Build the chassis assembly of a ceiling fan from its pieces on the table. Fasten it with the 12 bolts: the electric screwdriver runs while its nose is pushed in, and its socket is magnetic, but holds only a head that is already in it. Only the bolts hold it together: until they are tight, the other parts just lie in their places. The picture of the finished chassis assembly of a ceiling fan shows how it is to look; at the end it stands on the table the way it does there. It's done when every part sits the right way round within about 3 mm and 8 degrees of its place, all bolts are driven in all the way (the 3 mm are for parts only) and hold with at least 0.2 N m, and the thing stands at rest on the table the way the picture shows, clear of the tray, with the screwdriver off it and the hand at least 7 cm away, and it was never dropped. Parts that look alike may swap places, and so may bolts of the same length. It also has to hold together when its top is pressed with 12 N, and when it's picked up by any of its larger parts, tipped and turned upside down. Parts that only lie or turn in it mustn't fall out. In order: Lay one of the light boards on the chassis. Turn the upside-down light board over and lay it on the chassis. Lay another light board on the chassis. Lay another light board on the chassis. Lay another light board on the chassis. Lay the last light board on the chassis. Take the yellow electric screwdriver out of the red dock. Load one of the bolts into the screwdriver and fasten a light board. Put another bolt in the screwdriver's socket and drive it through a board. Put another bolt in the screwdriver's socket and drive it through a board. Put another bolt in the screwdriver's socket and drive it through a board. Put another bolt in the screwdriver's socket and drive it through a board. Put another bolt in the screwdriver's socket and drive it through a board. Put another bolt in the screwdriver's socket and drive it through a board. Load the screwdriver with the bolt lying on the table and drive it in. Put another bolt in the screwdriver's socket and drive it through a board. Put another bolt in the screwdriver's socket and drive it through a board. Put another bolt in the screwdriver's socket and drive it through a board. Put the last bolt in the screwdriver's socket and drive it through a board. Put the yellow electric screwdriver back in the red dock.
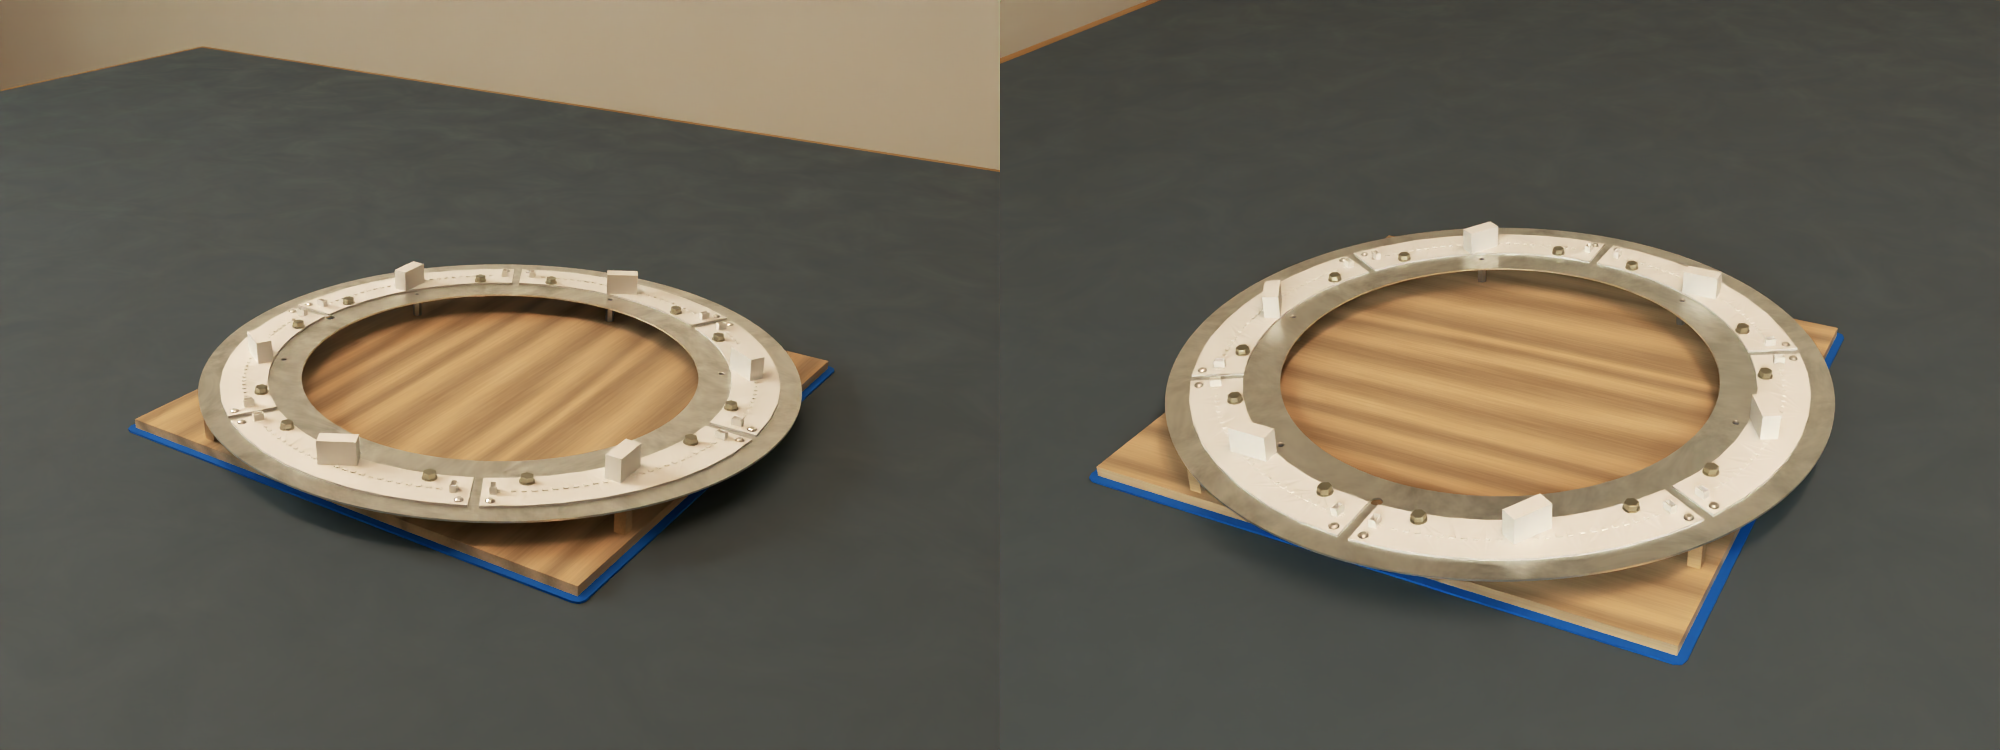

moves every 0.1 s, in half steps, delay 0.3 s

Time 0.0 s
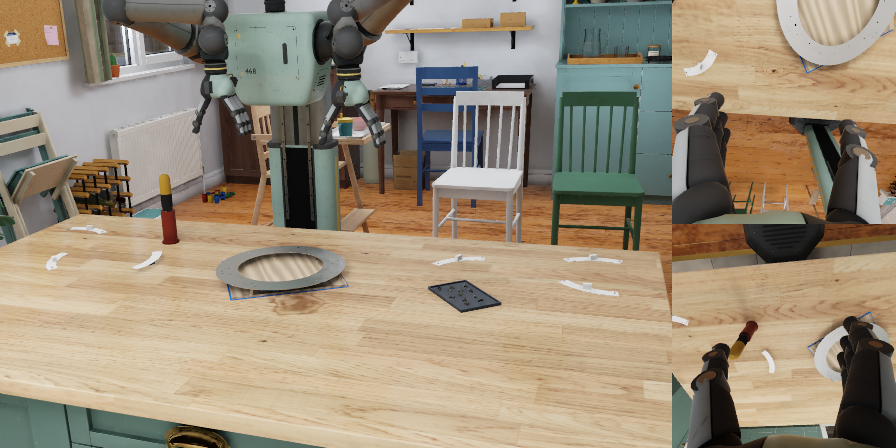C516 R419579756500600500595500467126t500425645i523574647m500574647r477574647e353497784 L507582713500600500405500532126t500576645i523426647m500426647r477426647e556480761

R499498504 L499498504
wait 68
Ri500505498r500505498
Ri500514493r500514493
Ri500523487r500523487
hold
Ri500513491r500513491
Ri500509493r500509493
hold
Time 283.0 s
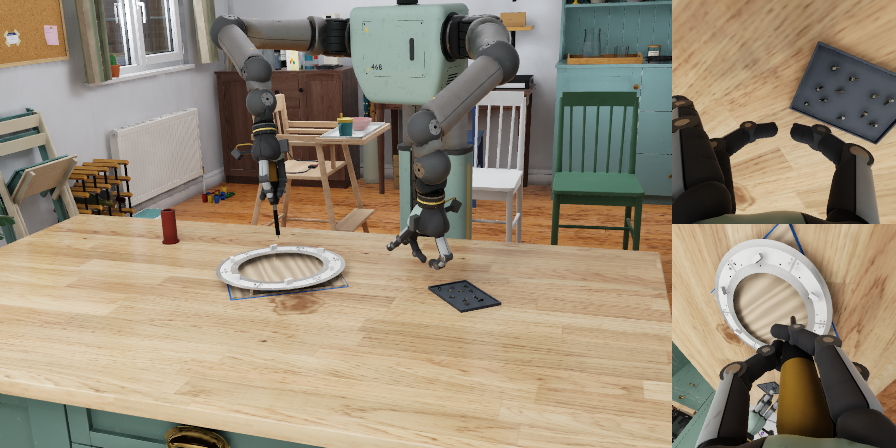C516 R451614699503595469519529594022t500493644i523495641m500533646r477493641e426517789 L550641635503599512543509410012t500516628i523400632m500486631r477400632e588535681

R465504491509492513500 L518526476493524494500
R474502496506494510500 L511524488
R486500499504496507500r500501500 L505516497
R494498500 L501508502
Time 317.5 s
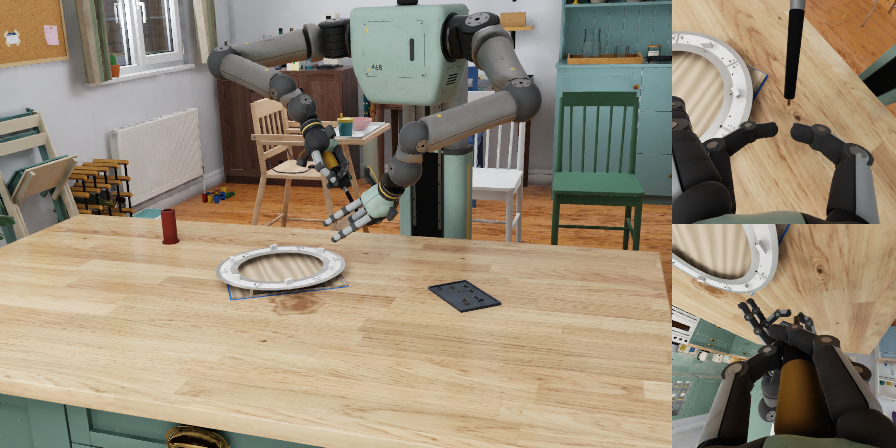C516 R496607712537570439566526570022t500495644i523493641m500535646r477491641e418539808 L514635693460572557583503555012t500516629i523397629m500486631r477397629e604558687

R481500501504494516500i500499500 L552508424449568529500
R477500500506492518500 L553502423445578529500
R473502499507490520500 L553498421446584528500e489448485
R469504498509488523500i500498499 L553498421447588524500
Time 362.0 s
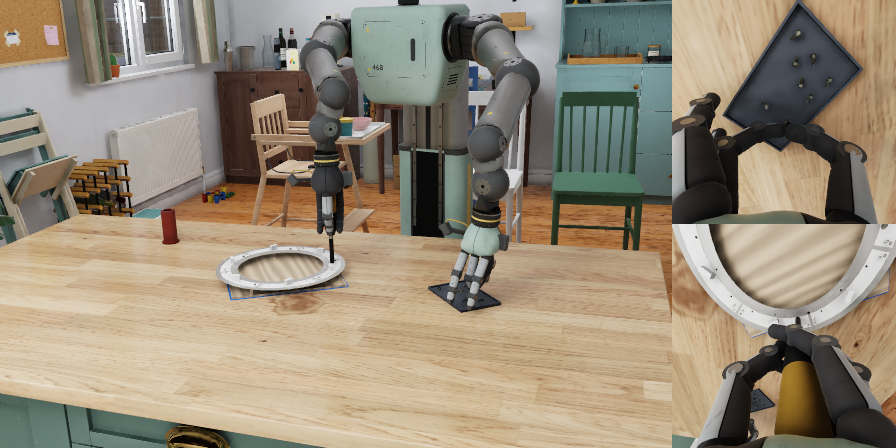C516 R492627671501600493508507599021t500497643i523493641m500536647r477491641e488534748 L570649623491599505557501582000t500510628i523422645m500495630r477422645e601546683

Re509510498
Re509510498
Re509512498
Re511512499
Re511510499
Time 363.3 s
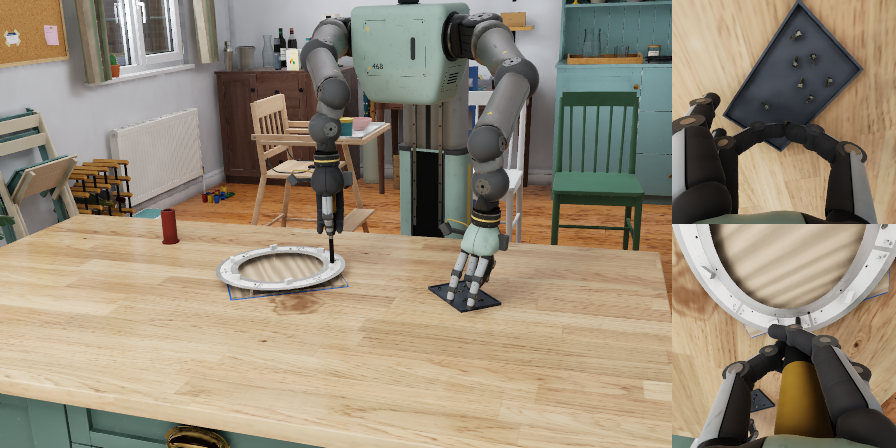C516 R492627671501600493508507599021t500497643i523493641m500536647r477491641e488534748 L570649623491599505557501582000t500510628i523422645m500495630r477422645e601546683

Re511510499
Re511510499
Re509510498
Re508510500
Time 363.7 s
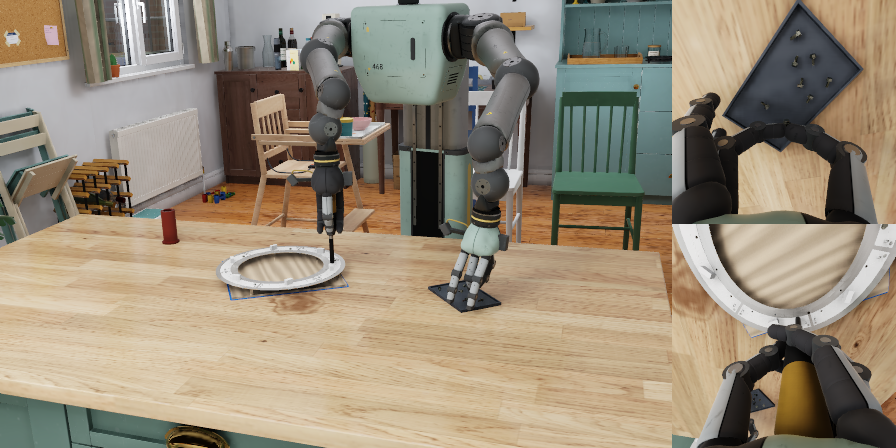C516 R492627671501600493508507599021t500497643i523492640m500536647r477491641e488534748 L570649623491599505557501582000t500510628i523422645m500495630r477422645e601546683

Re509510498
Re511510499
Re511512499
Re509512498
Re508510500
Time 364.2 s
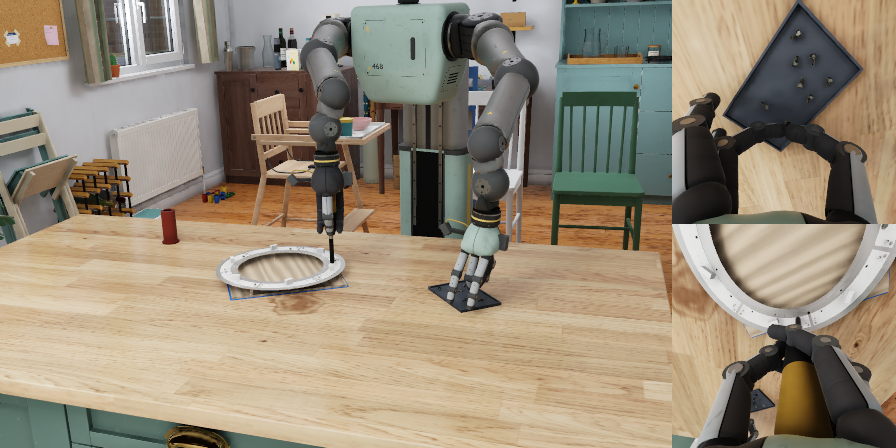C516 R492627671501600493508507599021t500497643i523492640m500536647r477491641e488534748 L570649623491599505557501582000t500510628i523422645m500495630r477422645e601546683

Re509510498
Re509510498
Re509510498
Ri500500501e511510499
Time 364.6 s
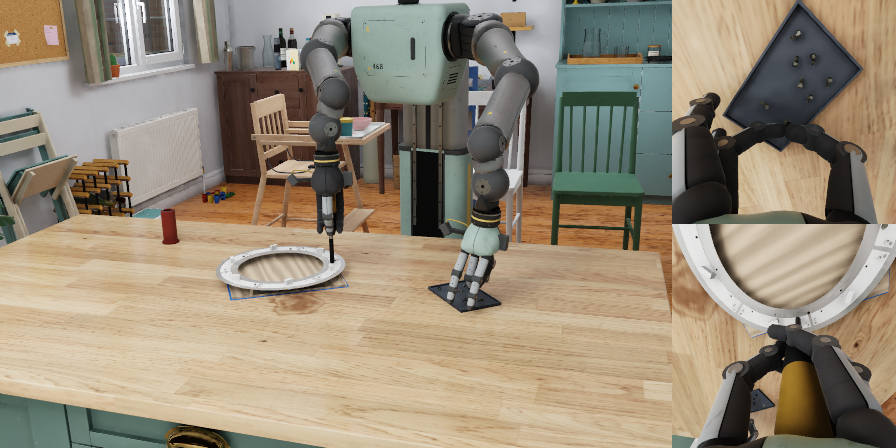C516 R492627671501600493508507599021t500497643i523492640m500536647r477491641e488534748 L570649623491599505557501582000t500510628i523422645m500495630r477422645e601546683

L499496504
R499508510 L498490508
R499506510i500499499e513506499 L495484511
R501502511t500517490e504500499 L487476519503502503500
R499498512 L478472531507504506500
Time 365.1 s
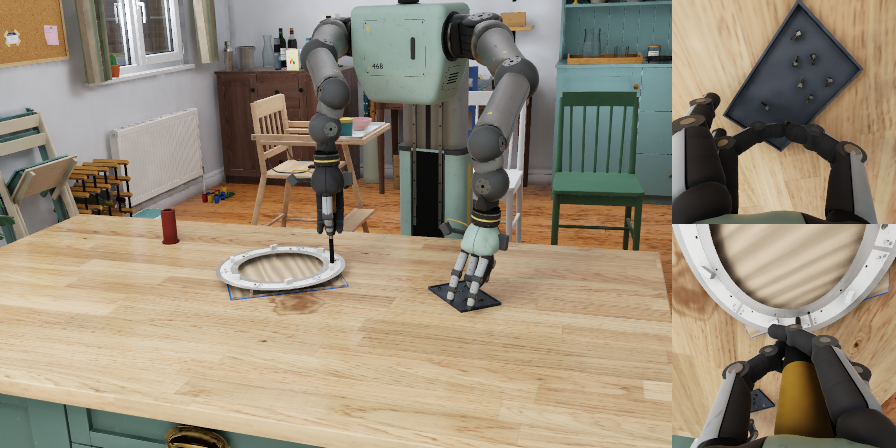C516 R492627671501600493508507599021t500497643i523493641m500536647r477491641e488534748 L570648623491599506557501582000t500510628i523422645m500495630r477422645e602545683

R499494512 L463474548514506510500
R500486515500498498500 L451480562521510516500
R500480523497494495500 L440488574524512520500
R502468532492490492500t500518489 L437496579528512521500e475508500
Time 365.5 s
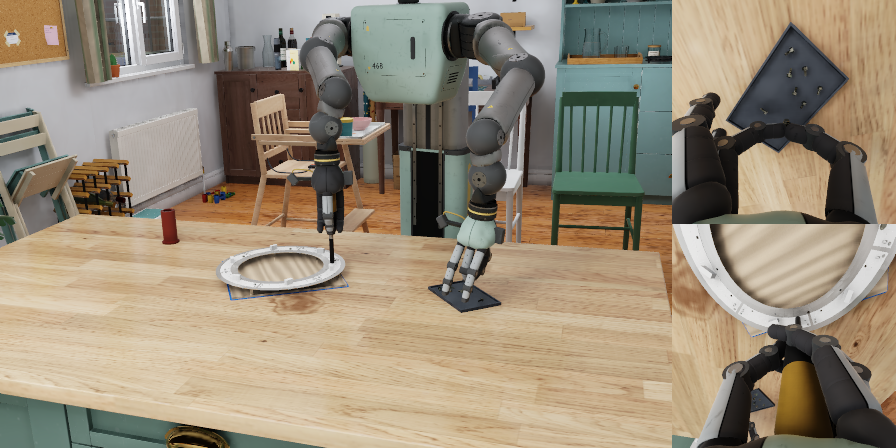C516 R492626671501600493508507599021t500497643i523492641m500536647r477491641e486532748 L566644628489599509559499581000t500510628i523422645m500495630r477422645e606543683

R506464541486484490500 L439498579528512521500
R509466546481478487500 L440496576525512523500e467508500
R512470552473474485500 L444500577525512525500
R515472562467470483500e376516582 L444502577527510525500
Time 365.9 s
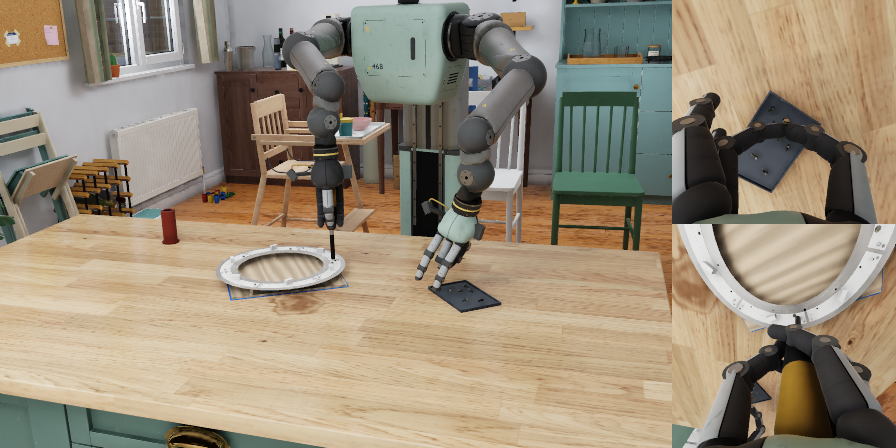C516 R493621676506599487501513599021t500497643i523492641m500536647r477491641e466528754 L552642645475592531567493574000t500509628i523422645m500495630r477422645e603544682

R515474570463466482500 L441502578527510525500
R515472572461466484500 L437500579524510527500
R516474574458466487500 L436502583526510527500
R519474573455468489500 L436502583526510527500e458534512
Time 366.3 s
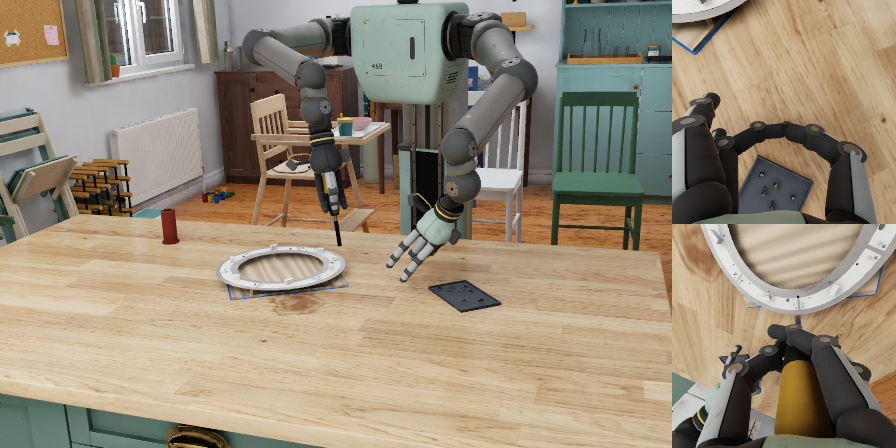C516 R496616686519593470485533593021t500497643i523492641m500536647r477491641e440529771 L540642659464580548573493567000t500509628i523422645m500495630r477422645e598548683

R516476566457472489500 L439492579522508526500
R515482553463476493500 L444474575519506523500
R514490541470482495500 L453470562516504518500
R514496528478488497500 L466478551510502511500
